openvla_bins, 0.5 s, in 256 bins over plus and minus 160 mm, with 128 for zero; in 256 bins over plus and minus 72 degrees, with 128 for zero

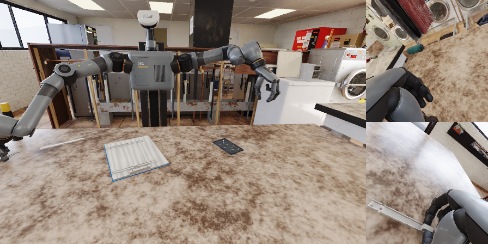R -843 181 783, -3 92 38, -94 -15 30, 0, tips 17 33 107, 25 56 108, 6 44 70, -13 40 62. L 366 -109 758, -2 92 38, -72 -28 64, 25, tips 17 -26 123, 25 -68 125, 6 -68 125, -13 -40 66. Base. Camera 1245, 2 -92 -38

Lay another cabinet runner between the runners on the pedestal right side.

132 93 113 128 127 128 1 128 130 127 128 126 127 128 128 125 128 130 126 128 128 128 128 128 128 68 128 128 128 128 128 128 128 128 128 128 128 128 128 128 128
